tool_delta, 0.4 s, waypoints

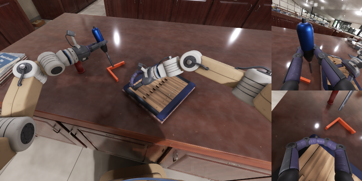R -29 455 435, -76 61 23, 15 -19 97, 0, tips 0 -5 129, 0 5 130. L -145 289 527, 70 3 71, 68 -35 -65, 17, tips 0 -8 150, 0 -42 157. Base. Head -8 50. Camera 534, 0 77 64, 100 0 0

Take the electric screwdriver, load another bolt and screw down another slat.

R514512527489511520500t500506497i500491494 L490518497491496495485t502448454i498568482 B500501500 E500500
